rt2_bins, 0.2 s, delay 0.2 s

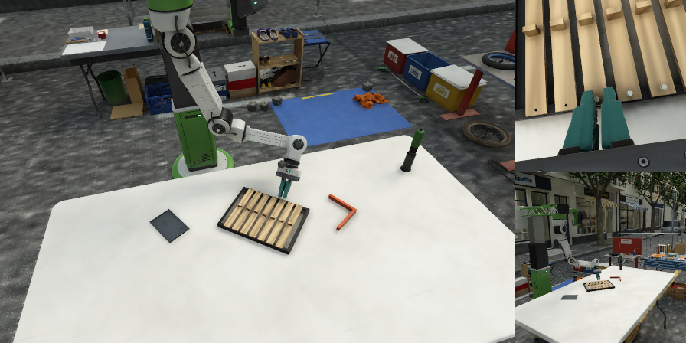R 586 310 47, 48 -40 -78, -64 -77 0, 10. Base. Camera 1449 9 1032, -71 16 -68, 24 97 -3

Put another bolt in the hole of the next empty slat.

0 128 95 132 142 146 133 228 128 128 128
